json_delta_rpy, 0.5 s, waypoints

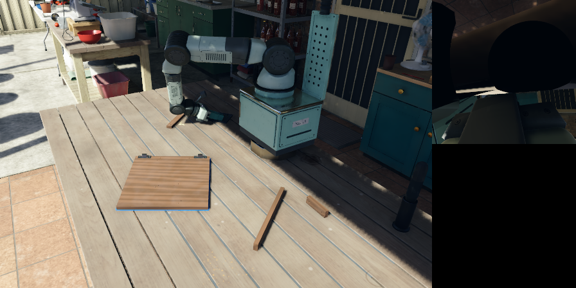R 62 -338 21, -89 20 -41, -21 -98 0, 6. Camera 830 963 729, -43 -75 -49, -87 50 0

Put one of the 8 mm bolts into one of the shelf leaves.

{"arm": {"position": {"x": 21.7, "y": 9.3, "z": 35.4}, "rotation": {"roll": -1.0, "pitch": -1.7, "yaw": 0.0}, "grip": 0.00}}
